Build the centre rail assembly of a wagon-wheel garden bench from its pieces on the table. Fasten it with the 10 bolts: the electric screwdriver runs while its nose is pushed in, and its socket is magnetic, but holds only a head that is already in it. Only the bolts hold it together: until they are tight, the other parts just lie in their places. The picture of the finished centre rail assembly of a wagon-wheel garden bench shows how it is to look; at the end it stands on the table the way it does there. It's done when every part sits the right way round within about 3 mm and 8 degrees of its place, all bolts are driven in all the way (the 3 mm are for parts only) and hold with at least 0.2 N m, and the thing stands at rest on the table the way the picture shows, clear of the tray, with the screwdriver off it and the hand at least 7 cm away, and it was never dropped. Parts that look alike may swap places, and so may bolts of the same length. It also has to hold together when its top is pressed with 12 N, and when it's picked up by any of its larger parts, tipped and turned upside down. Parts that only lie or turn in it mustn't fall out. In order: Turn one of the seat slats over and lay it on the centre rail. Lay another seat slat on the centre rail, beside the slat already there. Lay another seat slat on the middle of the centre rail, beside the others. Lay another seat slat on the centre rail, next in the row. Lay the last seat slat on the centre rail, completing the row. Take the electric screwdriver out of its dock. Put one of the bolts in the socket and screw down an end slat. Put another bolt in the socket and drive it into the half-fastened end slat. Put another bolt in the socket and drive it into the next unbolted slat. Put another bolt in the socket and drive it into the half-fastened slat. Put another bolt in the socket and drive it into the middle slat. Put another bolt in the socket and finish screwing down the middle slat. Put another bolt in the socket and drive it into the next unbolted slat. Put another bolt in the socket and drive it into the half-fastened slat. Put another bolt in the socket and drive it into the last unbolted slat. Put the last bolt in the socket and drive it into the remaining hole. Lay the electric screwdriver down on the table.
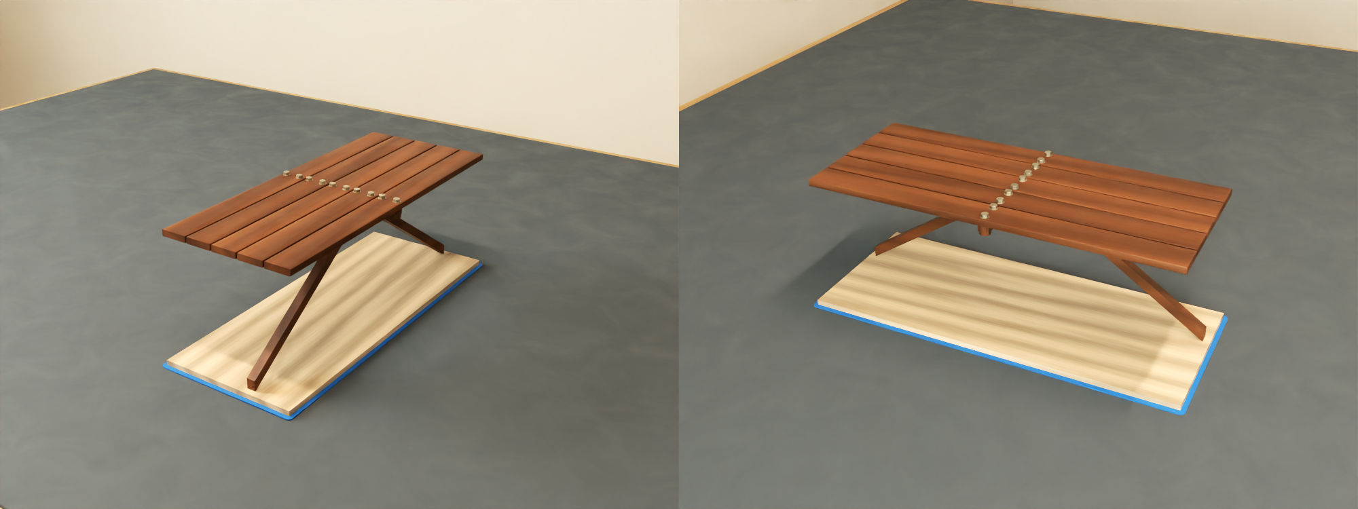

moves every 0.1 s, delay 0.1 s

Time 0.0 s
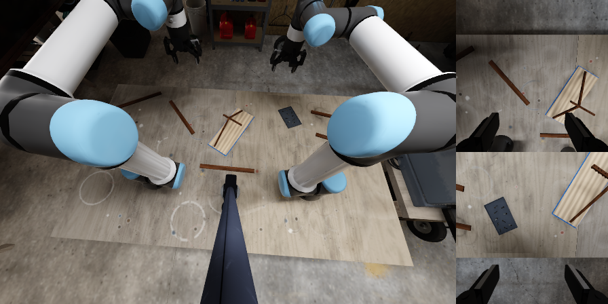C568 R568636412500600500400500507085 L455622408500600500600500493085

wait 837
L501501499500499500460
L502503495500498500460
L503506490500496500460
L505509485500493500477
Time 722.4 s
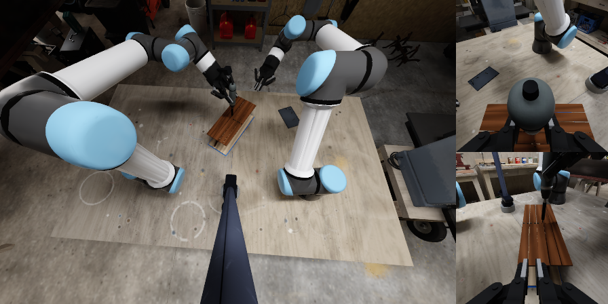C568 R541660409451550428417500556010 L506640374562568460444502417031

hold
hold
hold
hold
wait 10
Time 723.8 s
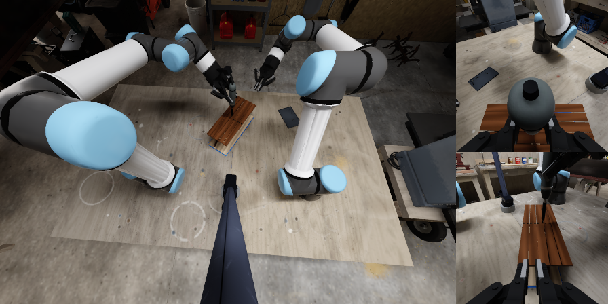C568 R541660409451550428417500556010 L506640374562568460444502417031

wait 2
R499502499 L499500499
R497504496 L497502497
R494507492 L497504496
R491510487 L498503498
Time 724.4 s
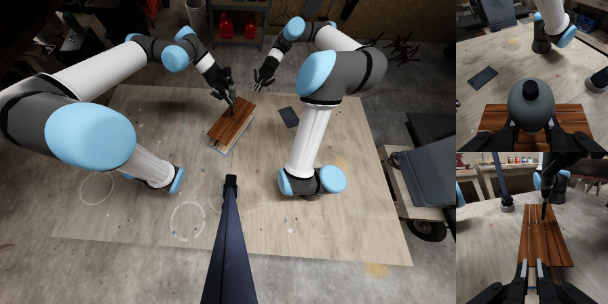C568 R540661408451550428417500556010 L505641373562568460444502417031

R489514483 L499502500
R487515480 L500502500
R486515479 L500502500
R486515480 L500501500
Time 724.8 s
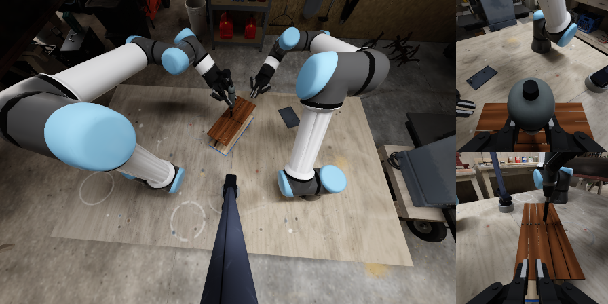C568 R534668399451549428417500556010 L505642373562568460444502417031

R489514484 L500501500
R491512487
R494510491
R497507495
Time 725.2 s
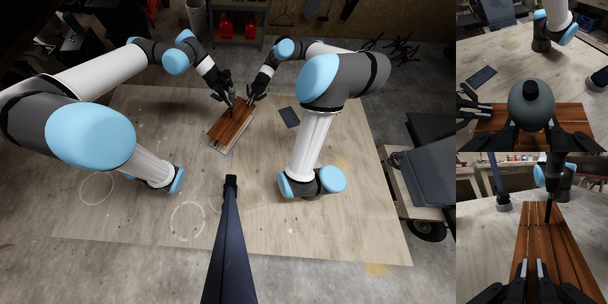C568 R530673393451550428417500556010 L505643373562568460444502417031

R498506498
R499504499
R500503500
hold
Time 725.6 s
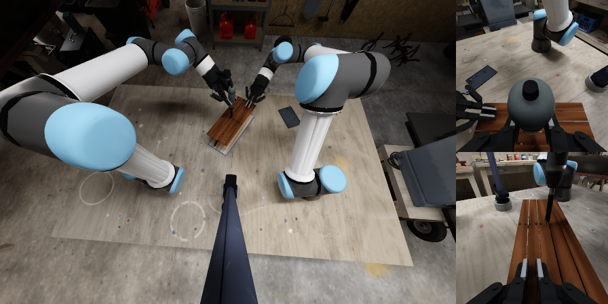C568 R530675393451549428417500556010 L505643373562568460444502417031

R500503500
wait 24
L500501500
L500503500
L499504500
L499504500
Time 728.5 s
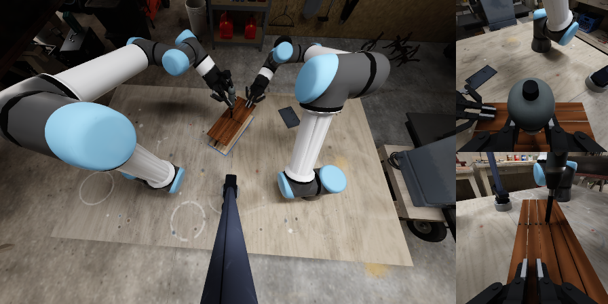C568 R530675393451549428417500556010 L505644373561568460444501417031

L500503501
L500504500
L500504500
hold
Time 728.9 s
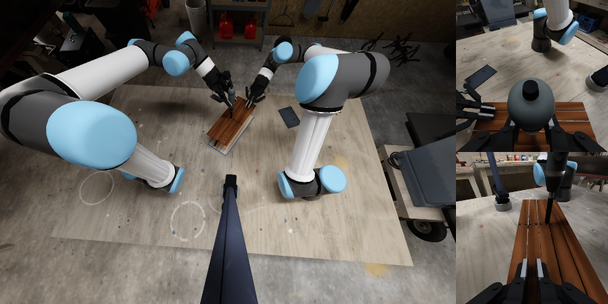C568 R530675393451549428417500556010 L505645373562568460444502417031

hold
hold
L500503500
hold
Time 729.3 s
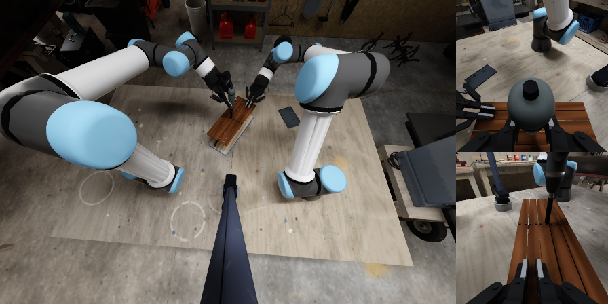C568 R530675393451549428417500556010 L505645373562567460444501417031

L500503500
hold
L500503500
hold
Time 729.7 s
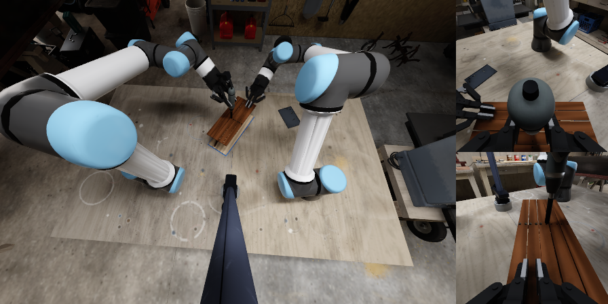C568 R530675393451549428417500556010 L505645373562567460444501417031

L500503500
hold
L500503500
hold
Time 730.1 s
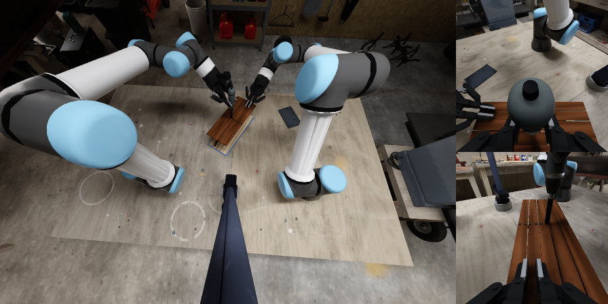C568 R530675393451549428417500556010 L505645373562567459444501417031

L500503500
hold
L500503500
hold
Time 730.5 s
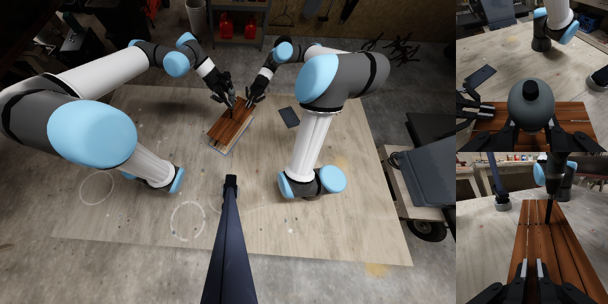C568 R530675393451549428417500556010 L505645373562567459444501417031

L500504500
hold
hold
hold
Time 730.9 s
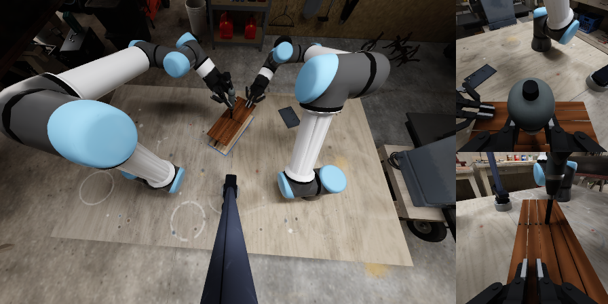C568 R530675393451549428417500556010 L505646373562567459444501417031

hold
hold
hold
L500503500
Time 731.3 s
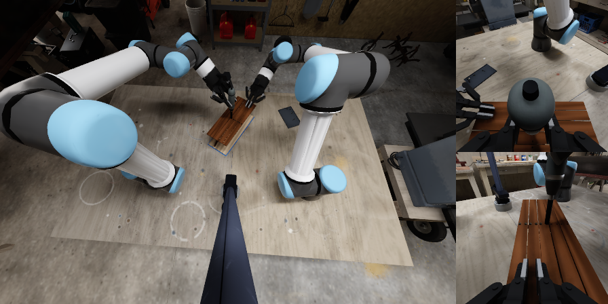C568 R530675393451549428417500556010 L505646373562567459444501417031

hold
L500504500
hold
hold
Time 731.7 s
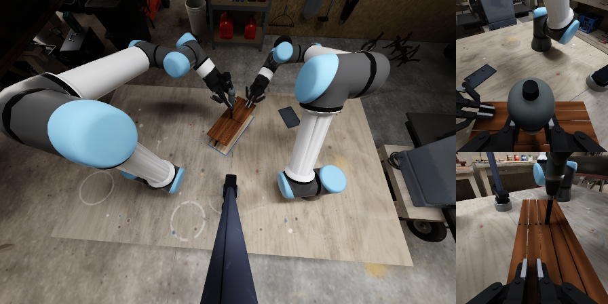C568 R530675393451549428417500556010 L505646373562567459444501417031

hold
hold
hold
hold
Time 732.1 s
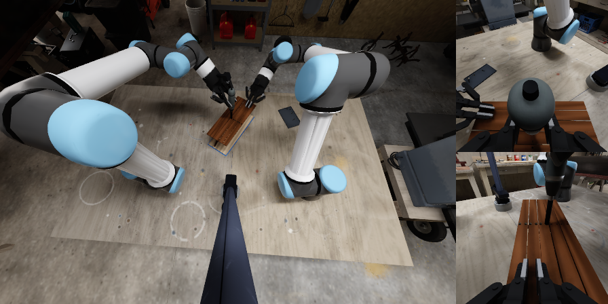C568 R530675393451549428417500556010 L505646373562567459444501417031

hold
L500503500
hold
hold
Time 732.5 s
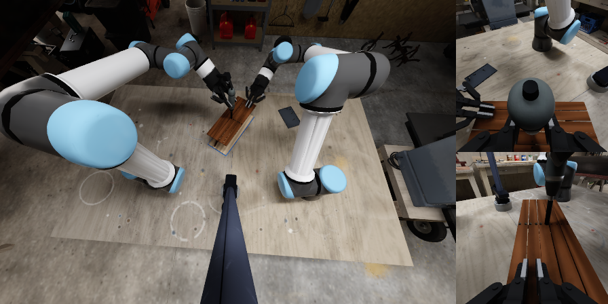C568 R530675393451549428417500556010 L505646373562567460445501417031

L500504500
hold
hold
hold
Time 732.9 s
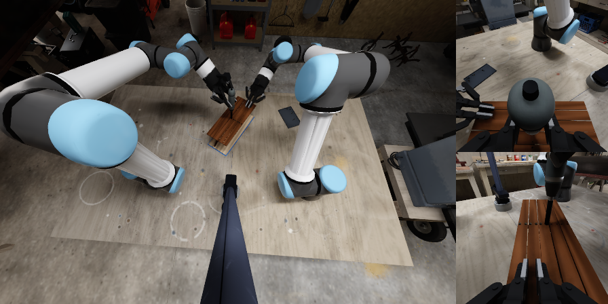C568 R530675393451549428417500556010 L505646373562567459444501417031

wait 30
L500502499
L500500500
L500498500
L500497500
L500496500
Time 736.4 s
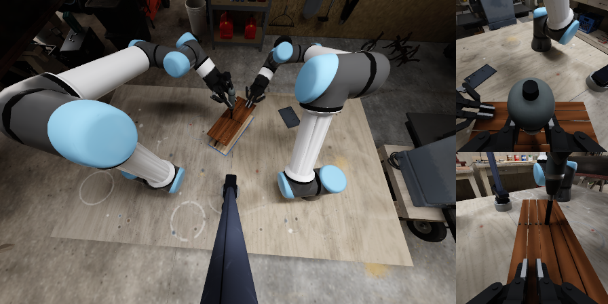C568 R530675393451549428417500556010 L505645373562568460444501417031

L500493500
L499491500
L499491500
R500501501500500500500 L500492500
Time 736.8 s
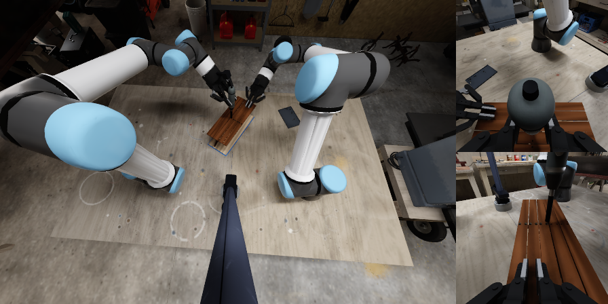C568 R530675393451549428417500556010 L505642373562568460444502417031

R502498503
R505492507
R507487511
R510485513501499501500
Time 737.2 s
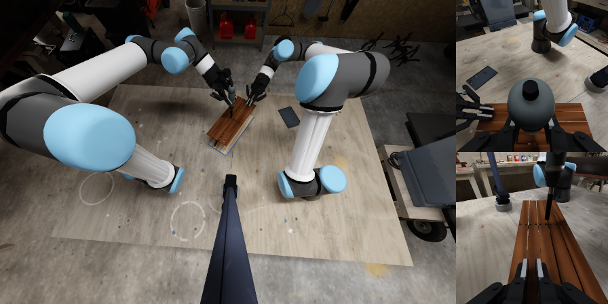C568 R531673395451549428417500556010 L505641373562568460444502417031

R513485512501496502500
R515489510502493503500
R516496505504489504500
R516503500505486506500
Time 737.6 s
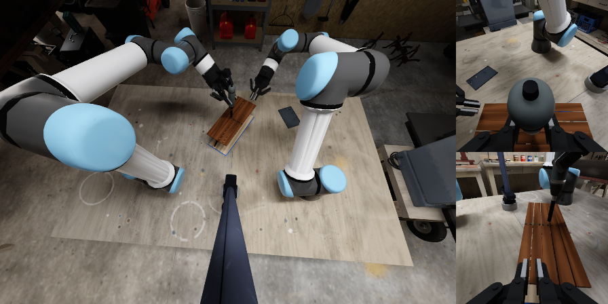C568 R537668399454550427414495550010 L505641373562568460444502417031

R516505497506484506500
R516506497506484506500
R515505497506484506500
R515506497506484506500
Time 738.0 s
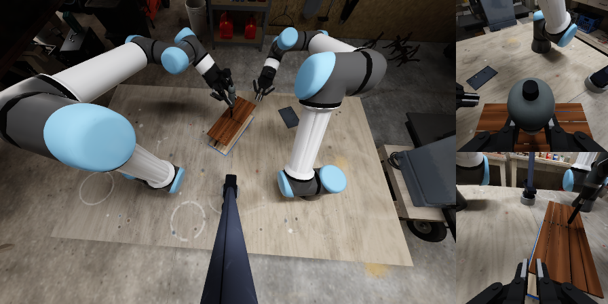C568 R545670398468554422405481525010 L505641373562568460444502417031

R515506497507484506500
R516506497507485506500
R516505497506485506500
R515505498506484506500
